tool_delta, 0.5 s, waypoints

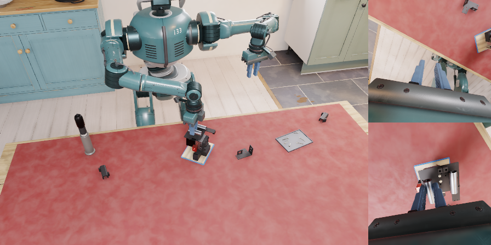R 28 890 919, 0 100 0, 42 0 91, 18. L 302 756 1149, 0 100 0, -91 0 -42, 24. Base. Camera 1029, -1 68 74, 100 1 0

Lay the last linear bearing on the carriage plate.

R500500511500500500482
